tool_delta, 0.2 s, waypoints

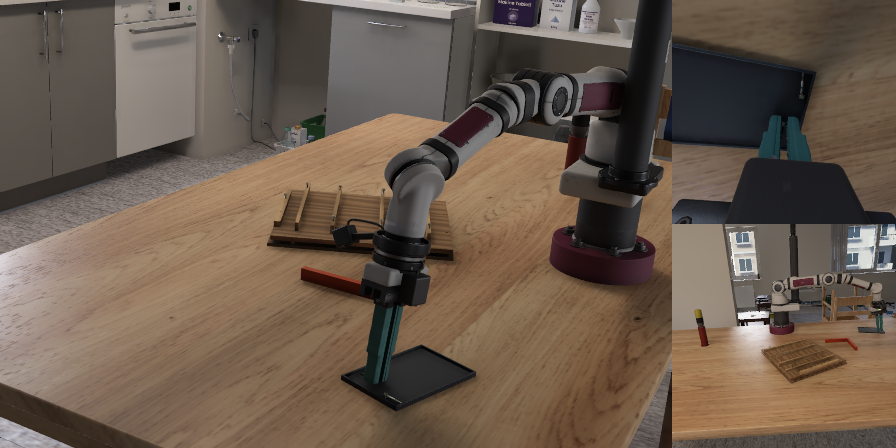R 84 547 1044, -11 98 -14, -65 -18 -74, 6. Camera 567, 2 32 95, 100 -6 0

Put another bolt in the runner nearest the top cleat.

R500499491501500511499
